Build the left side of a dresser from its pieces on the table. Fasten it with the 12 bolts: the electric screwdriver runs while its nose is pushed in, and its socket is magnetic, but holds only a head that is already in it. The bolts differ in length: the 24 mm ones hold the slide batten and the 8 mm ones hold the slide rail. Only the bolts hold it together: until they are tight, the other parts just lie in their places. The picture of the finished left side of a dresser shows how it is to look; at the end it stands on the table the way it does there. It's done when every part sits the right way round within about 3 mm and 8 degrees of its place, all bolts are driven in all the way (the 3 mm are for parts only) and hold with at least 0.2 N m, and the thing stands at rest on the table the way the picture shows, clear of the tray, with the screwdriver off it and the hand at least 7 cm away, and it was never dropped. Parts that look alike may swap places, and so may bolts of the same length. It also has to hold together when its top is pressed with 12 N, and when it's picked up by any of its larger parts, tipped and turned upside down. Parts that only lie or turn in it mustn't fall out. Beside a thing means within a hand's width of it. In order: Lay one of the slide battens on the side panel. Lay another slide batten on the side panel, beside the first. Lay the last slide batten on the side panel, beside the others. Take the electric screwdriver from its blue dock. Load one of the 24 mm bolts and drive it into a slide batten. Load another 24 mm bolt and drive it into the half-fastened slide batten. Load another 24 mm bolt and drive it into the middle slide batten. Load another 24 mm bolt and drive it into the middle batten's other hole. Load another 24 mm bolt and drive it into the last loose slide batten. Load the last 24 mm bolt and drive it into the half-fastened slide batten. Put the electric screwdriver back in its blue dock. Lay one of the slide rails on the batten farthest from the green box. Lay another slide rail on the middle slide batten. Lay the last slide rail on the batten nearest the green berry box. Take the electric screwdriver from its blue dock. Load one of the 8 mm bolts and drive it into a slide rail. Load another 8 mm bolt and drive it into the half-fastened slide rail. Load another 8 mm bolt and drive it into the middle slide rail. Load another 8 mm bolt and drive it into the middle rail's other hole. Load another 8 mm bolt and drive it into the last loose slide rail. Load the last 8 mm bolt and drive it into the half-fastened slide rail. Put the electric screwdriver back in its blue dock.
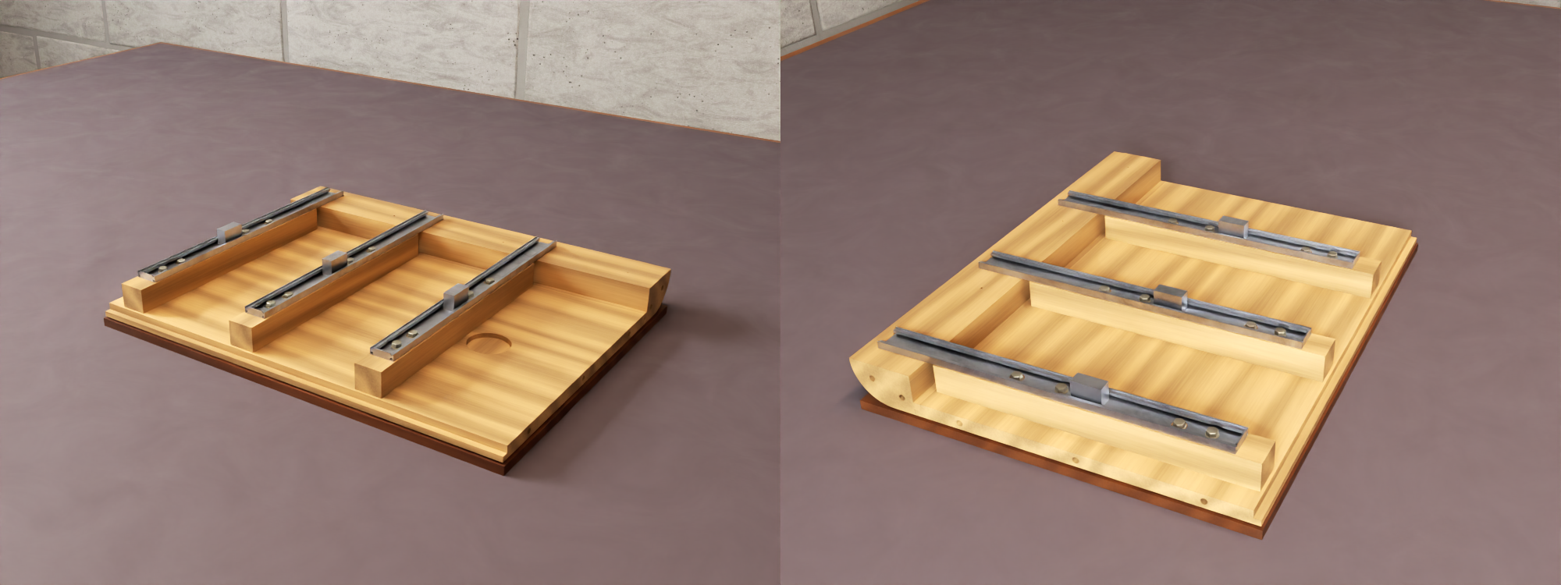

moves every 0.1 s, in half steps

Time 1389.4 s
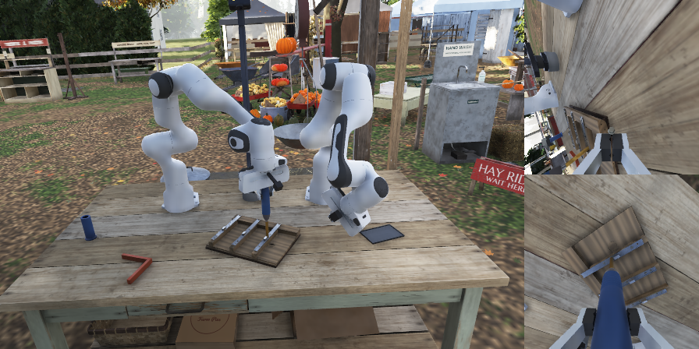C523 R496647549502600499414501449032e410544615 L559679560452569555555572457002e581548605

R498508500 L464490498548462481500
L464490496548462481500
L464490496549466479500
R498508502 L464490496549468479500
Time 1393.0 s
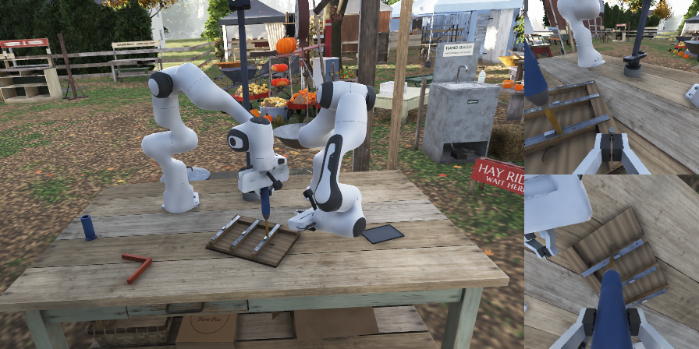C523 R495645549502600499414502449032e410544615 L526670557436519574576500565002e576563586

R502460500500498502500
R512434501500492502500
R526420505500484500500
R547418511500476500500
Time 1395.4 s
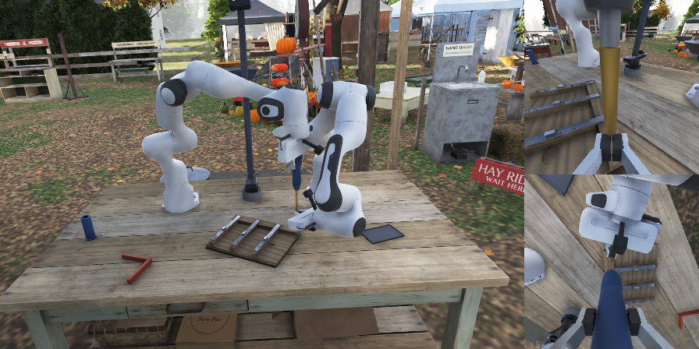C523 R526620556502600500444501417032e420550611 L526670557436519574576500565002e576563586

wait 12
R500500502
R500502504
R500504504
R498504504
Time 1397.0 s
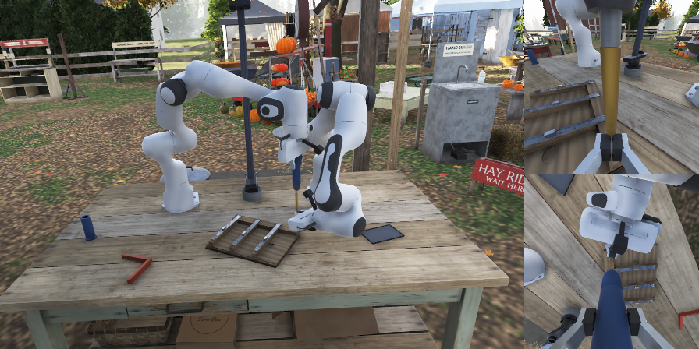C523 R526620557502600499444500417032e420549611 L526670557436519574576500565002e576563586

hold
R500502500
R502502498
R502502498
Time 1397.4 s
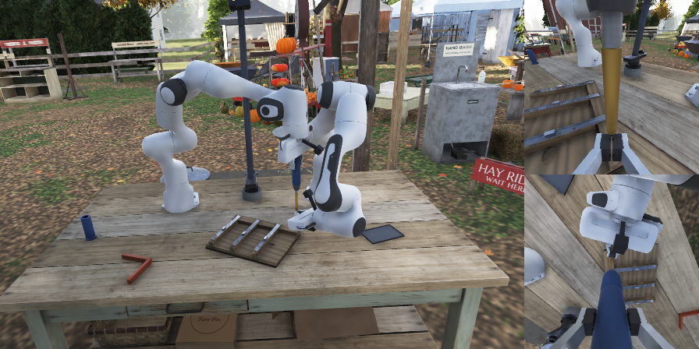C523 R526620557502600500444501417032e420549611 L526670557436519574576500565002e576563586

hold
hold
R498502500
hold
hold
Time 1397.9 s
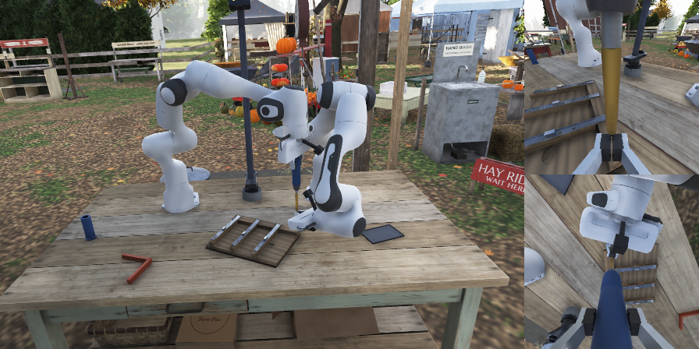C523 R526620557502600500444501417032e420549611 L526670557436519574576500565002e576563586

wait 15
R500504500
R500506500
R500508500
R498510500
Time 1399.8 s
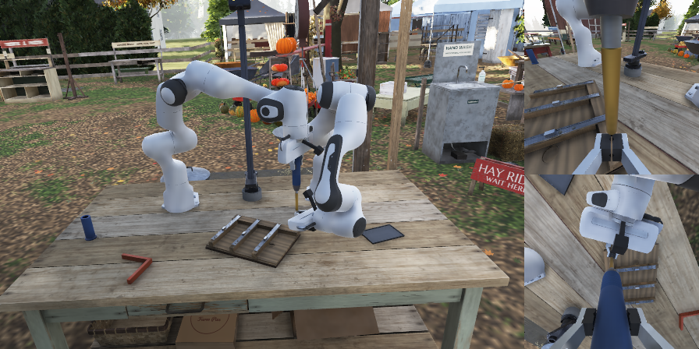C523 R526621557502600500444501417032e420549611 L526670557436519574576500565002e576563586

R498510500
R500508500
R500508500
hold
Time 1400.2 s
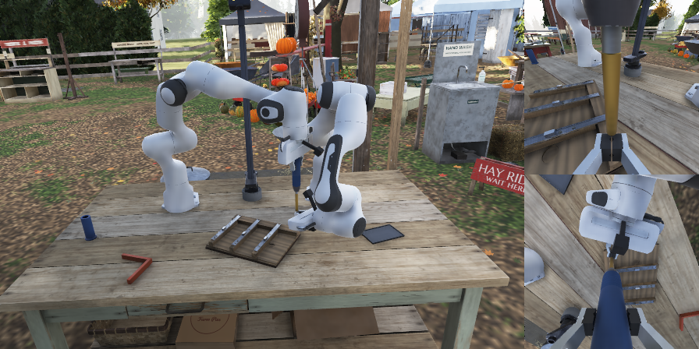C523 R526622557502600500444501417032e420549611 L526670557436519574576500565001e576563586

R500506498
hold
R500502500
R500496500
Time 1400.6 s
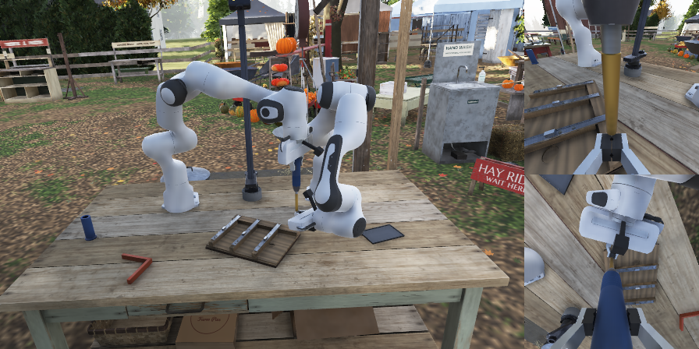C523 R526621557502600500444501417032e420550611 L526670557436519574576500565001e576563586

R500496500
hold
hold
hold
L500498500
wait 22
L500498500502500500514
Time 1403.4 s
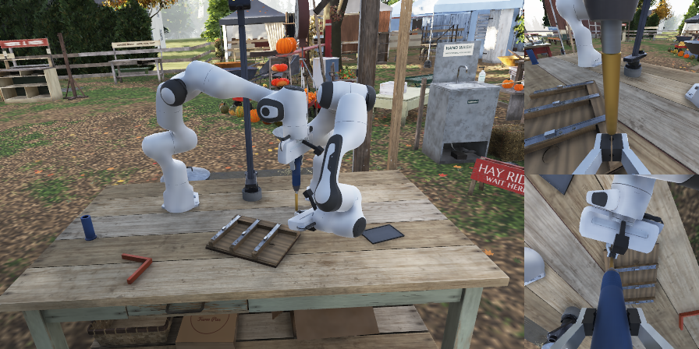C523 R526621557502600500444501417032e420550611 L526670557436519574576500565002e576563586

L500500500500500500512
L500500500500500500500
hold
hold
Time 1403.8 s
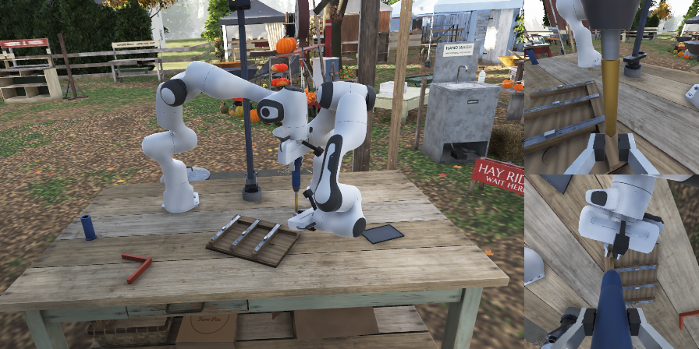C523 R526622557501600500444501417032e420550611 L526670557436519574576500565014e576563586

hold
hold
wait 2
R500494500 L507498491
R500492500 L521494478
